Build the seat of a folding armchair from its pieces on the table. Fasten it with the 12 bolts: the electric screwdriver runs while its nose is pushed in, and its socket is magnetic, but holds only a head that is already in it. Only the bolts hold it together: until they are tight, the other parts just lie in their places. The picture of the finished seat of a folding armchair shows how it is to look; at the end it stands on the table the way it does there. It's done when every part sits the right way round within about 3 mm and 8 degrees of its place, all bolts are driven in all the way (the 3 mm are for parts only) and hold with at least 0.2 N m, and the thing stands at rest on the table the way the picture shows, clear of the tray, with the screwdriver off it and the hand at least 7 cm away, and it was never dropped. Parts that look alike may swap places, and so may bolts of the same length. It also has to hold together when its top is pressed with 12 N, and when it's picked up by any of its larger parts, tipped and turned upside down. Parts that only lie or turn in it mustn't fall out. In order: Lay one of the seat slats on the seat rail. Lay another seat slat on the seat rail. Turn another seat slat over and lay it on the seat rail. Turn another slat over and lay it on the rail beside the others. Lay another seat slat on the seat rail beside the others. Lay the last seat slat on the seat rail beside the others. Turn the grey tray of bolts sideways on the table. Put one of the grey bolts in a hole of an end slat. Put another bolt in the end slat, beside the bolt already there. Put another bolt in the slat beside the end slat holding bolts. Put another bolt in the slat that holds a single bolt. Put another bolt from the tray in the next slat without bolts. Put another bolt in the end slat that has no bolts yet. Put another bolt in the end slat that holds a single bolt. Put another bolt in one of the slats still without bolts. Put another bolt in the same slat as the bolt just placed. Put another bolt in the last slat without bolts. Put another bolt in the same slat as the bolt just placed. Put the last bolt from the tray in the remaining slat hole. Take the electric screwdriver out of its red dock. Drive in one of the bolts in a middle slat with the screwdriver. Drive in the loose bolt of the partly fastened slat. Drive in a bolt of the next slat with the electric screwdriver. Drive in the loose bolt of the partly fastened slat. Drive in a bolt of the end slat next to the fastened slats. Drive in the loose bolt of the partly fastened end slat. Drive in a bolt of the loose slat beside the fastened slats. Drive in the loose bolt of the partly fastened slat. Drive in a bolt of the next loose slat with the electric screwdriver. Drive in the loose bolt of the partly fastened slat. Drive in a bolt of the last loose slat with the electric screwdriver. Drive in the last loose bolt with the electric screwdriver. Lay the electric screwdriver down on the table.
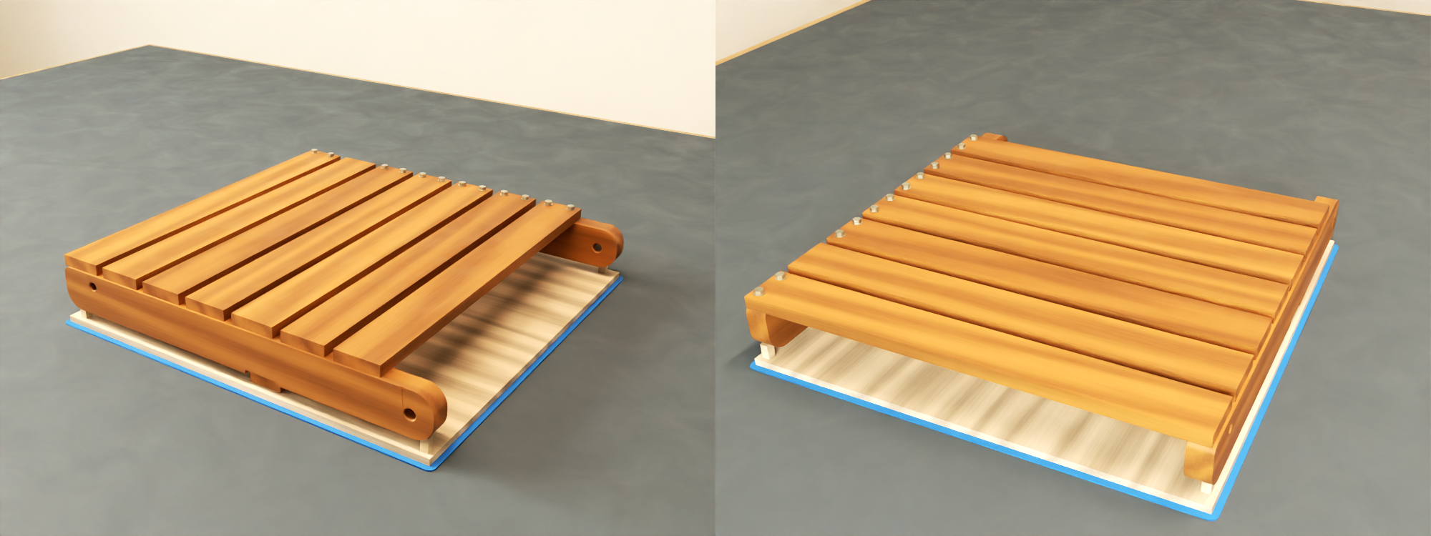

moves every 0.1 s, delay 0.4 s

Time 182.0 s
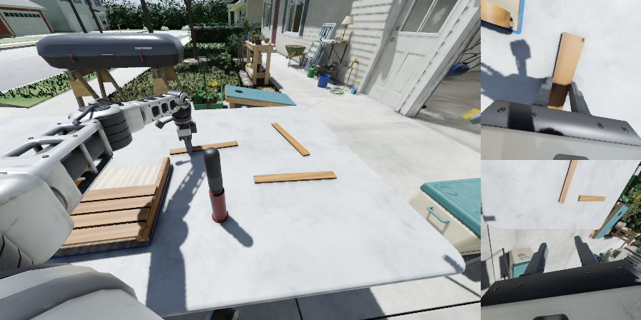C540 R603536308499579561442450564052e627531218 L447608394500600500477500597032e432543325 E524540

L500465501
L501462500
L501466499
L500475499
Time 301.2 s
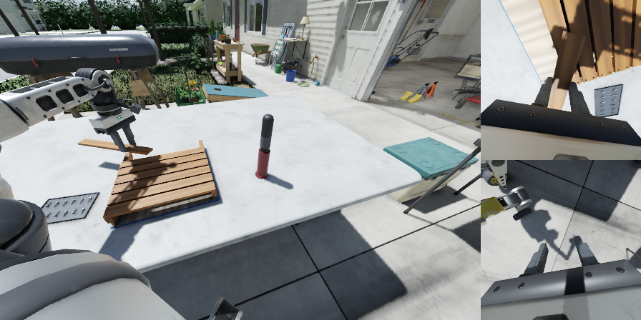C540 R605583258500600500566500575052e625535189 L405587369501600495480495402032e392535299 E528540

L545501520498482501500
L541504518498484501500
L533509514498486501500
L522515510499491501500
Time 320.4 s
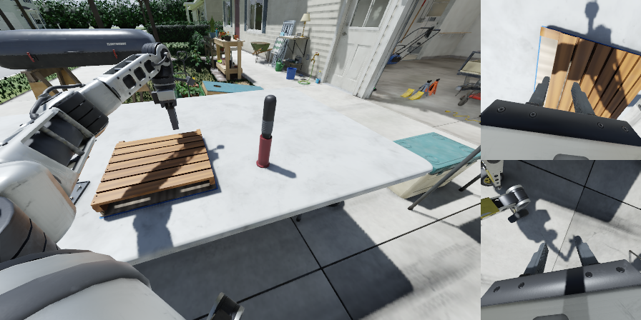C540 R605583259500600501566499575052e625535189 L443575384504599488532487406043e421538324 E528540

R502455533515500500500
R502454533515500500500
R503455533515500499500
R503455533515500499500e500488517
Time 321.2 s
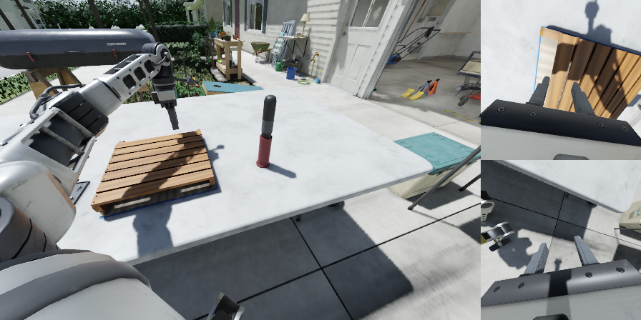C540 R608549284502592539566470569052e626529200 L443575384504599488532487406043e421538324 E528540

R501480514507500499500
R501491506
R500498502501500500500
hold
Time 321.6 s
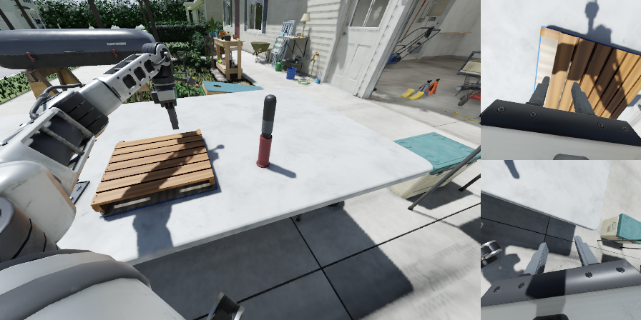C540 R609530297503583556565456561052e626524208 L443575384504599488533487406043e421537324 E528540

R500501500
hold
R499500501 L498500500 B500500506
R496500505500499500500 L492500497500499500500 B500500516
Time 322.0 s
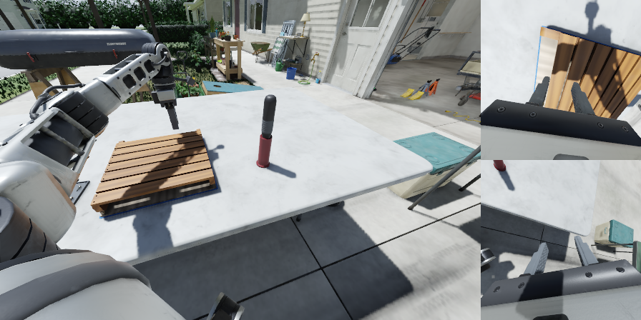C540 R609525301503579561565452559052e625523211 L443575384504599488532487406043e421537324 E528540

R490500512500497500500 L481500494500497500500 B500500528
R486500517500495500500 L474500491500495500500 B499500539
R485500519500495500500 L472501490500495500500 B499500550
R485500518500495500500 L472500489500495500500 B499500558
R486500516500496500500 L475500490500495499500 B499500566
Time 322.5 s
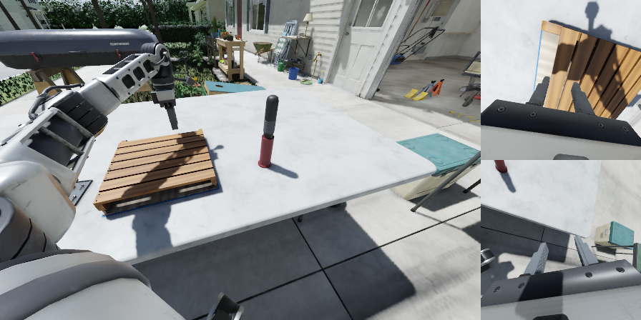C540 R608525301503579562565452559052e625523212 L441575384504599488533487406043e420537323 E528540

R488500514500496500500e496495511 L479500490500496500500 B499500572
R489500512501497500500 L482500491500497500500 B499500576
R492499509501498500500 L486500493499498500500 B499500578
R494499506500498500500 L490499495500498500500 B499500580
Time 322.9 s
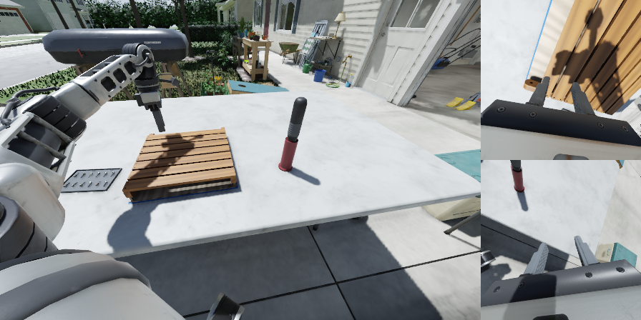C540 R602525309498579561560452564052e624522219 L430575380504599489540488409043e411538318 E528540

R497500503 L494500497 B499500579
B499500576
R502500498 L504500502499501500500 B499500571
R505500495501501499500 L509500504 B499500565
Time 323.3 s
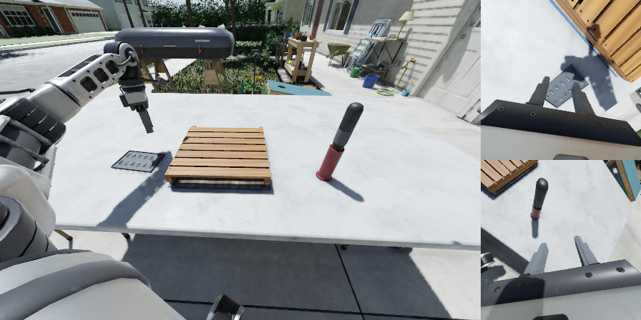C540 R598524314495579562558452566052e622520224 L422574376505599489544487411043e406537314 E528540

R508500492500503500500 L513500506500502500500 B499500558
R510500489500503500500 L516500507500503500500 B499500549
R512500486500504500500 L520500509500504500500 B500500538
R514500484500504500500 L525500510500505500500 B500500527
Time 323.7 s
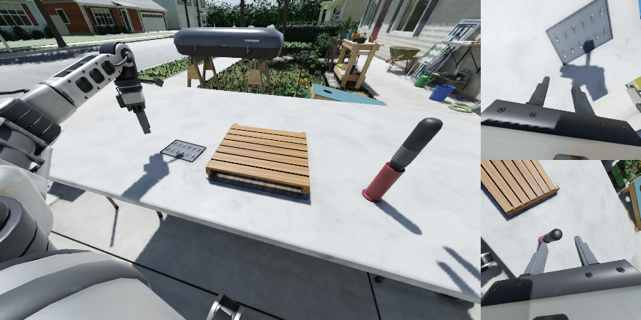C540 R597524315495579561557452567052e622520224 L421574376506599489545487411043e405537313 E528540

R516500482500505500500 L528500511500505501500 B500499516
R515500481500505500500 L528500511500505501500 B503500506
R514500482500505500500 L526499510500505500500 B514500500
R510501488500503500500 L520500508 B530500499
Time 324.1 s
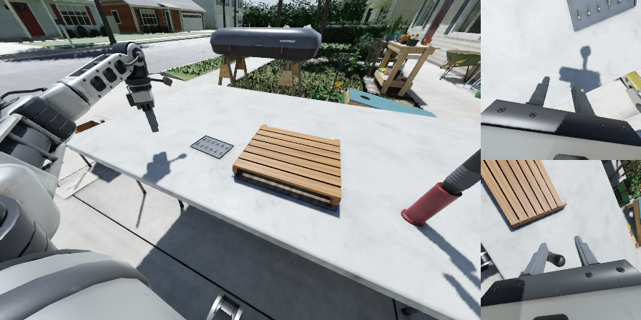C540 R601524310498579562560451564052e624520220 L428574379506599488541487410043e410538317 E528540

R507502494500502500500 L513501505500502500500 B542500500
L506501503 B545500500
B538500500
R500499499 B523500500
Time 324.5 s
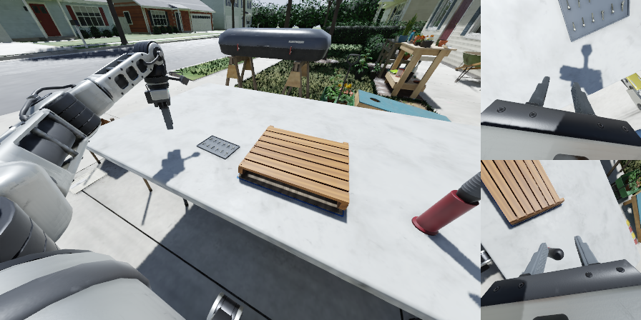C540 R607524303503578562564451559052e625522213 L440574383504599488534487407043e419537323 E528540

hold
R499498498500500500500
hold
hold
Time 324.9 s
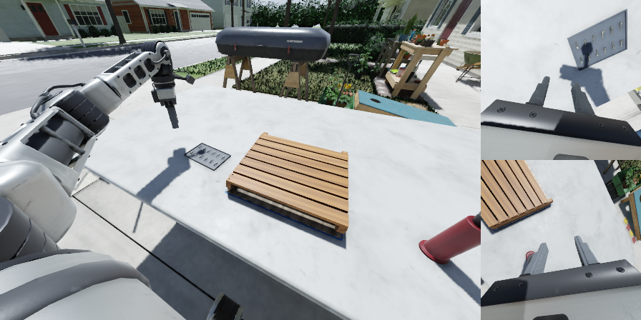C540 R609524301504579562565451558052e625522210 L443574384504599488532487406043e421537324 E528540

hold
hold
hold
hold
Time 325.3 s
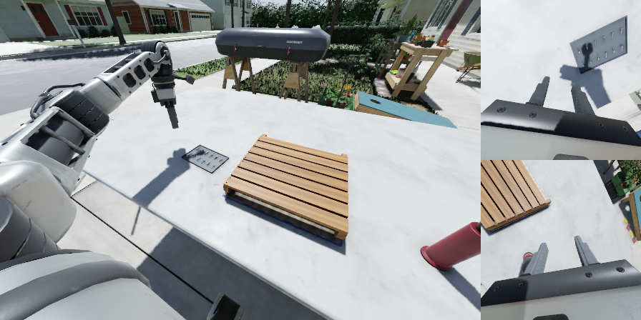C540 R609524300503579562565451558052e625522210 L443574384504599488532487406043e421537324 E528540

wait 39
L500500500500500500540
L504502497501504500540
L509504494501509500540
L513506490502513499535
L517507488503516499500
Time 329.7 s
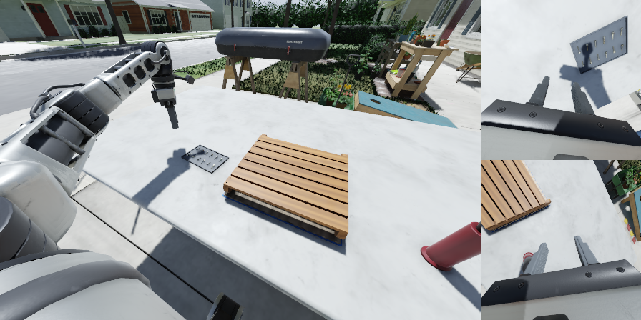C540 R609524301503579562565451558052e625522210 L443574384504599488532487406043e421537324 E528540

L519508487503518499500
L520508487502519499500
L519508487502519499500
L519508487503519499500
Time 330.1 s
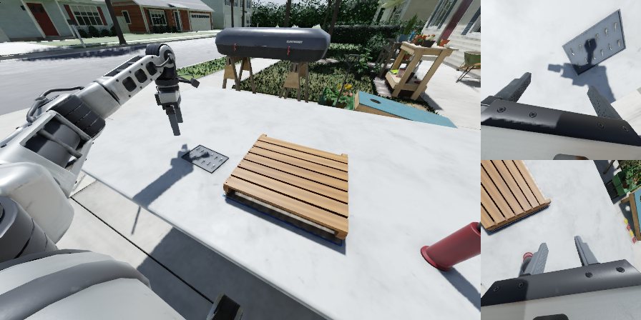C540 R609524301503579562565451558052e625522210 L447576381503599490518490402110e419539323 E528540

L519508487503519499500
L519509487502519500500
L519509487502518500500
L519509487502518500500
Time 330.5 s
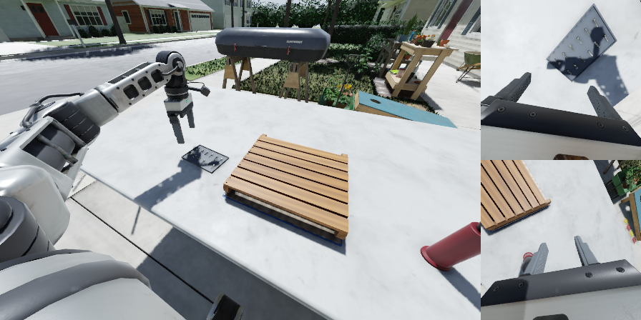C540 R609524301503579562565451558052e625522210 L455579376502600493490494401110e416541321 E528540

L518509487502518500500
L517512489502517500500
L512517492502511500500
L506521496501505500500
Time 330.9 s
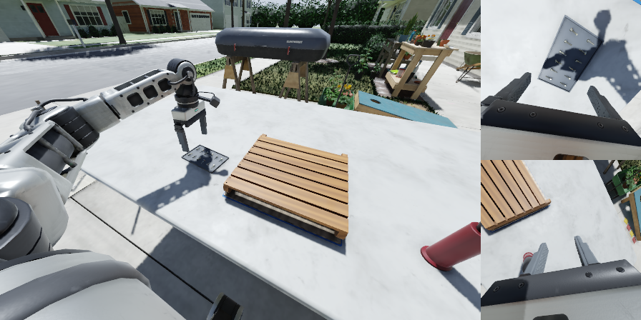C540 R609524301503579562565451558052e625522210 L463583370500600497463497407110e415543320 E528540

L501516498
hold
L500500500
hold
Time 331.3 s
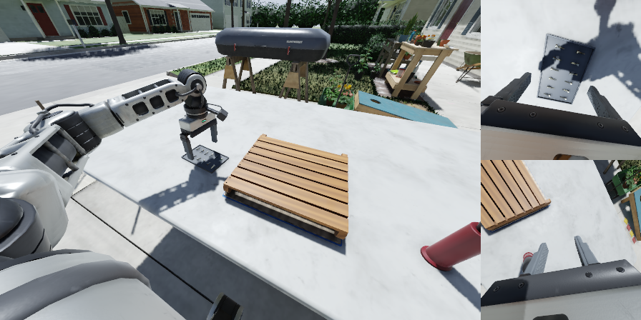C540 R609524301503579562565451558052e625522210 L470589366500600500445500416110e415545320 E528540

hold
hold
hold
hold
hold
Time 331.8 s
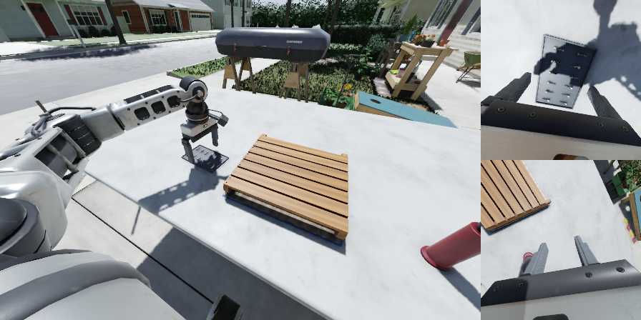C540 R609524301503579562565451558052e625522210 L470592366500600500445500417110e415546320 E528540

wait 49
L500502500
R499500500 L500507500
R499500501 L500511500
L500512499
L499509499
hold
L500501500
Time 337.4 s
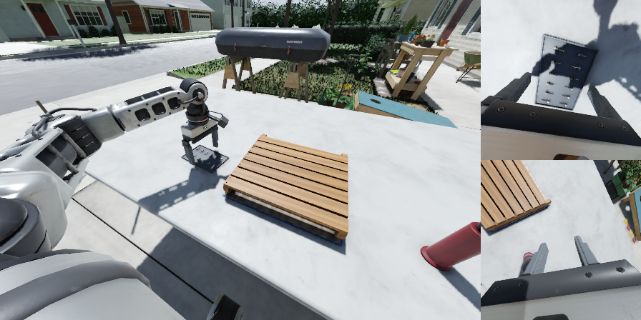C540 R609524301503579562565451558052e625522210 L470594366500600500445500417110e415547320 E528540

L500500500500500499460
L500500500500500499460
L500500500500500500460
L500500500500500500490
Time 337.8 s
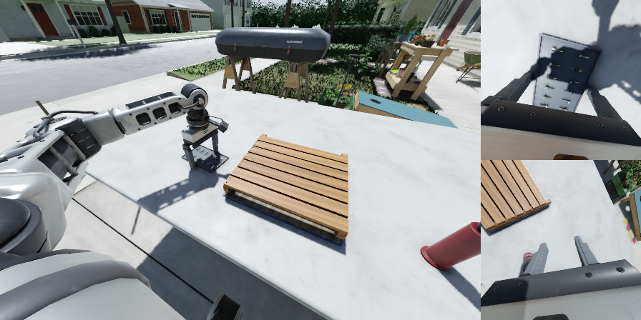C540 R609524301503579562565451558052e625522210 L469597366500600500445500417110e415548319 E528540

L500500500500500500490
L500500500500500500490
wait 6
L500499500
L500494500
L500488500
L500480500
L501474500
L500470501
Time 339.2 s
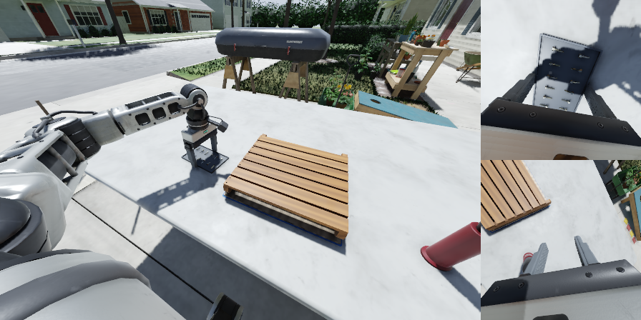C540 R609524301503579562565451558052e625522210 L469597366500600500445500417096e415548319 E528540

L501465501
R500500499 L501463500
L501464499
L500471500
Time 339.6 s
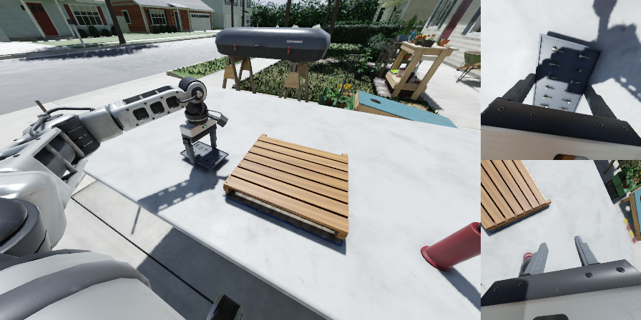C540 R609524301503579562565451558052e625522210 L469591365500600500445500417096e415546319 E528540

L500479500e503490502
Re500500500 L500488500
Le500496501
hold
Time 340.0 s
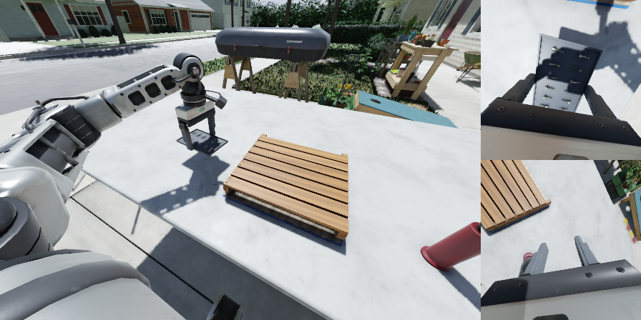C540 R609524301503579562565451558052e625522210 L470577365500600500445500417096e416542321 E528540

L500495500
hold
hold
hold
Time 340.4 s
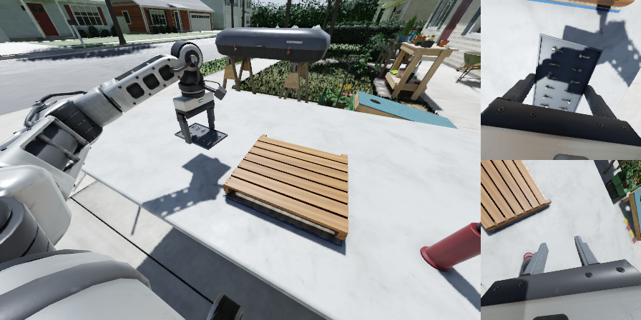C540 R609524301503579561565452558052e625522210 L470572365500600500445500417096e417540321 E528540

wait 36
R499500500 L499497499 B497500504
R497500504500499500500 L494497498500499500500 B489500515
R490499511500497500500 L483496496500497500500 B478499529
R483498518500495500500 L472496494500495500500 B467499543
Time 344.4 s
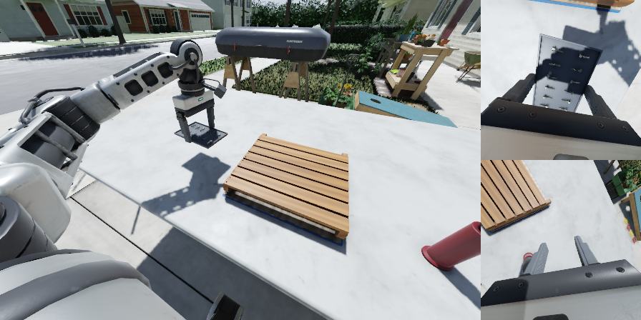C540 R609524301503579562565451558052e625522210 L470572366500600500445500417096e417539321 E528540

R481499521500494500500 L468496492500494500500 B458498555
R481499520500494500500 L469496492500494500500 B452497565
R483499517501495500500 L474496492500495500500 B447497571
R486499513501496500500 L480497494500496500500 B445497574
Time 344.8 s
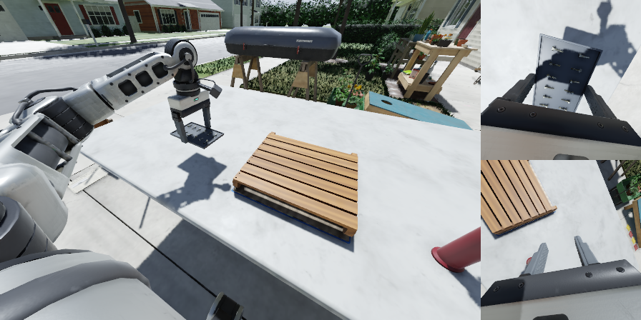C540 R606524304501579561563452561052e625521212 L465572365500600500447500415096e417539323 E528540

R491500508 L487497496 B445496573
R498500502 L496496498 B448496570
R504500497 L505496500 B453497563
R508500492500502500500 L511497502500502501500 B460498554
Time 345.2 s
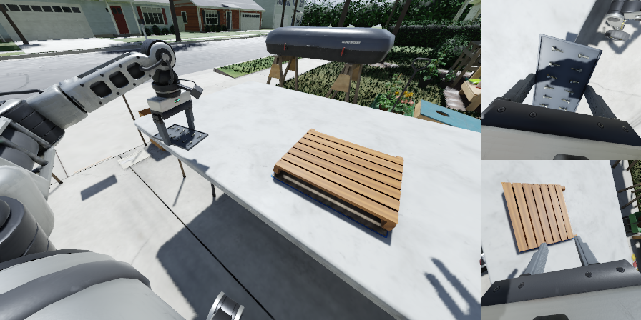C540 R599524313496579561558452565052e624520221 L453572362500600500454500411096e410538318 E528540

R512500488500503500500 L518497505500503501500 B469498543
R517500483500504500500 L525496506500504500500 B479499529
R519501480500505500500 L530496507500505500500 B490500514
R520501478500506500500 L532497507500506500500 B503500503
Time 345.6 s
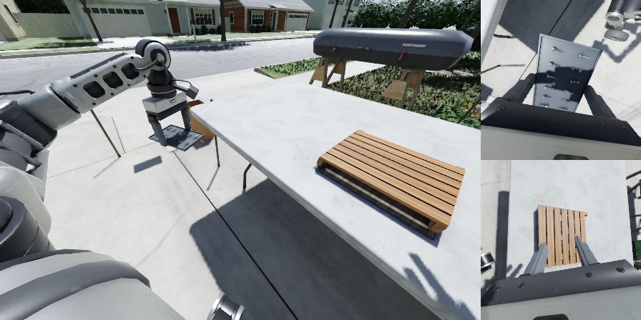C540 R598524314496579561558452566052e624520224 L452572362500600500455500411096e407537316 E528540

R517501480500506501500 L529498506500506500500 B519500500
R512501486e502499484 L520498505500504500500 B534500500
R506501495499502500500 L509498503 B547500500
R502500498 L503498501 B554500500
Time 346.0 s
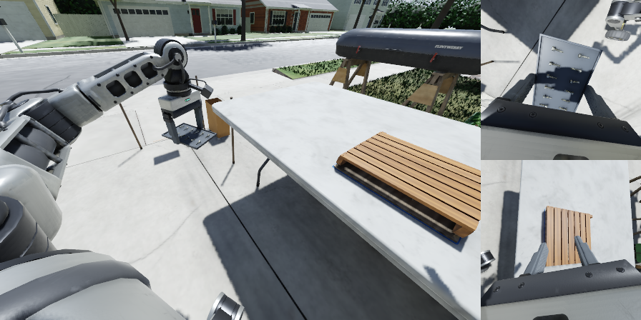C540 R604523306501579562562451562052e624521217 L462571364500600500449500414096e411539317 E528540

R501501499 L503498500 B555500500
R501500499 L501497500 B550501501
B540500501
B525500500
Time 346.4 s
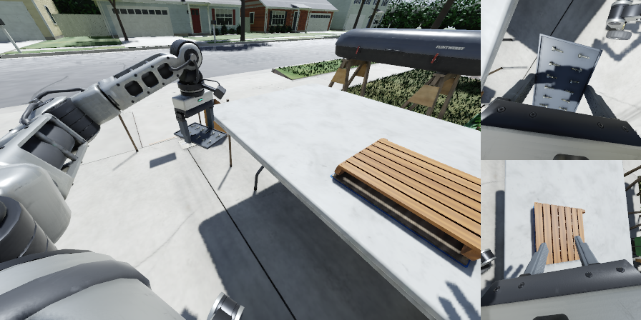C540 R609524301503579561565452558052e624522208 L469572366500600500445500417096e415539319 E528540

L500496498501501500500 B510500498
R501498495 L503495499 B506500491
R505499490501502500500 L510496501500502500500 B513500478
R513501484500504500500 L523497504500504500500 B524499463
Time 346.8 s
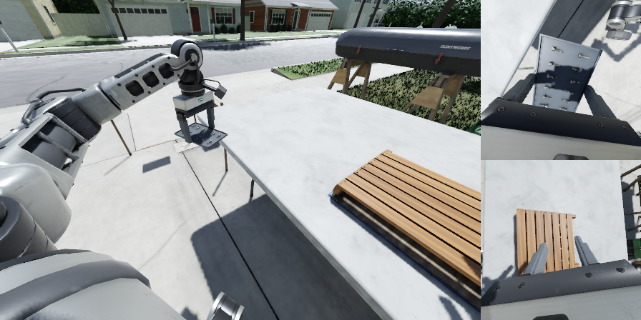C540 R609524301503579561565452559052e624522209 L469572365500600499445499417096e416539320 E528540

R517502479500506501500 L531498505500506500500 B534498449
R515500476500506500500 L531497504500506500500 B542498439
R513500478500505500500 L528496503500506500500 B547498432
R509500483500504500500 L522497503501505500500 B549497427
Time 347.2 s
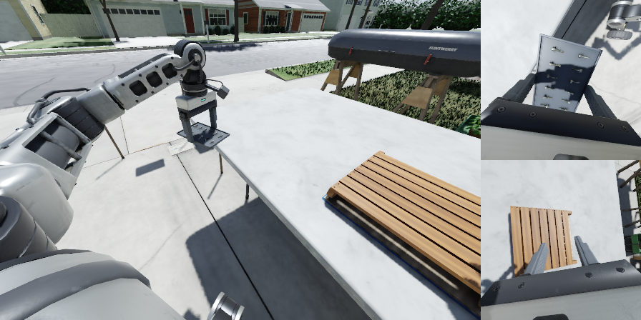C540 R610524298505579561566451557052e625522210 L473572366500600500443500418096e417540320 E528540

R507500487500503501500 L515497501501503500500 B549496426
R504500491500502500500 L509496499 B548497428
R501500498 L501496499 B544497434
R497499505500499500500 L493497499500499500500 B538498443
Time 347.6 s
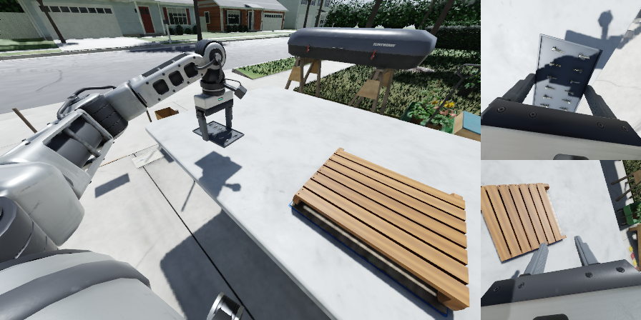C540 R616524289510579561571451552052e625524201 L484572368500600499436500423096e425540322 E528540

R494500510500497500500 L485497497500497500500 B530498454
R490500515500495500500 L478496496500495500500 B521499467
R487499520500495500500 L472496495500494500500 B512500482
R484499523500494500500 L469496495500494499500
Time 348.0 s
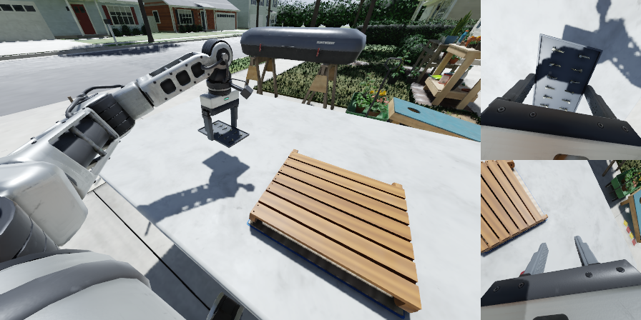C540 R617524287511579561572451550052e625525198 L487572368500600500435500424096e429539324 E528540

R483499522500494500500 L469497495500494499500
R488499516500496500500 L478497496500496500500
R495500508 L490496497
R499501503 L497496499
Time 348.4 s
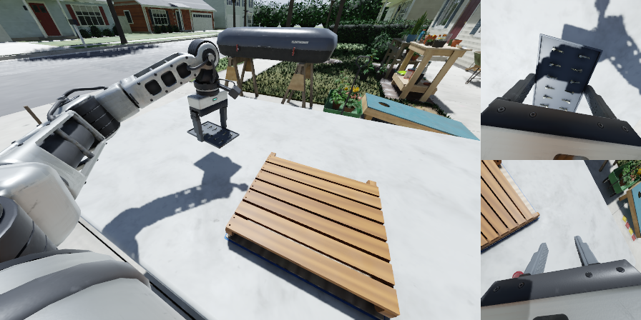C540 R613524295506579561569452555052e625524203 L477572367500600500440500420096e425540325 E528540

R500500500
hold
hold
hold
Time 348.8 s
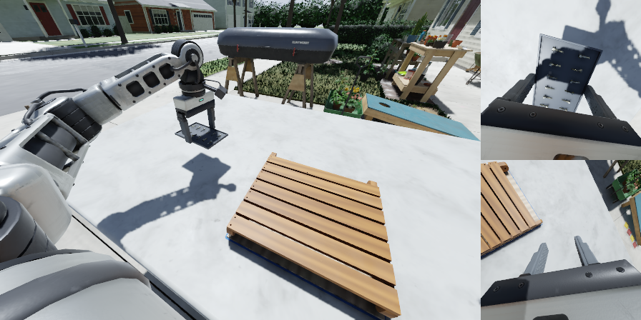C540 R609524301503579561566452558052e625522211 L470572365500600500444500417096e417540321 E528540

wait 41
L500498498500503500500
L500499497500506500500
L501501496500509500500
L501502495500511500500
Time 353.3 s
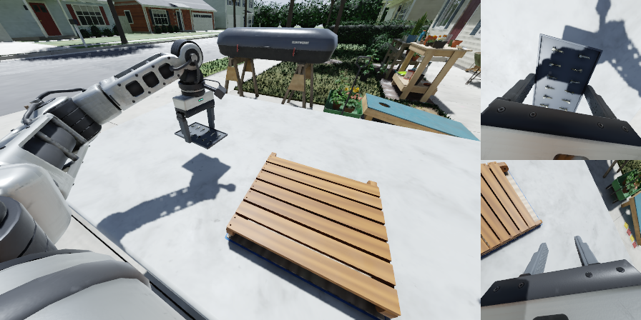C540 R609524301503579561566452558052e625523211 L470572366500600500444500417096e417540321 E528540

L501502493500513500500
L501502493500513500500
L502502493500514500500
L502503493500514500500
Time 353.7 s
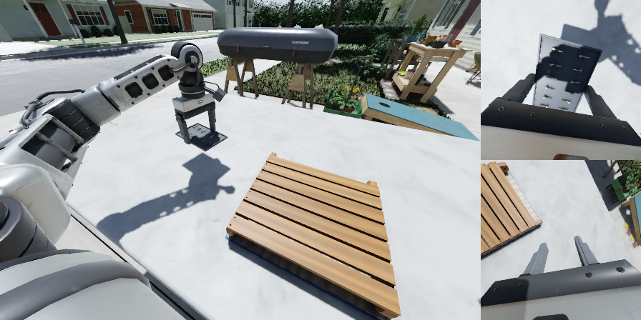C540 R609524301503579561566452558052e625523211 L470573364500600500436500423096e417540321 E528540

L502503493500514500500
L501503493500514500500
L501502493500514500500
L501502493500514499500
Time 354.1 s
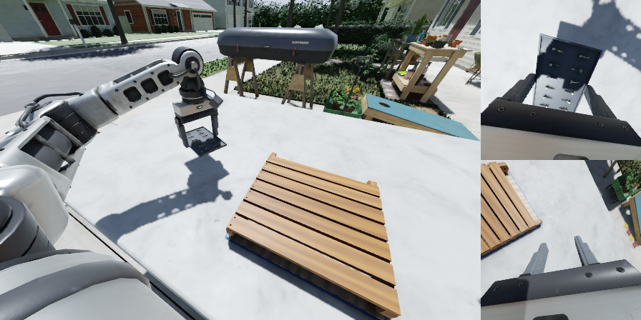C540 R609524301503579561566452558052e625523211 L470576362500600500421500438096e415541320 E528540

L502503494500514499500
L501503494500514500500
L501503493500514500500
L501502493500514500500
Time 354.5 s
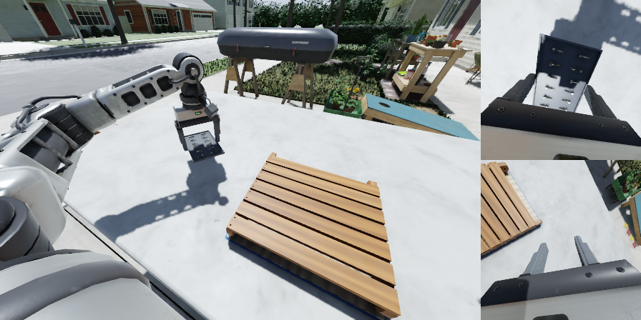C540 R609524301503579561566452558052e625523211 L471578359500600500410500456096e414541319 E528540

L502502493500514500500
L502503493500513500500
L501503493500513500500
L501502493500514500500
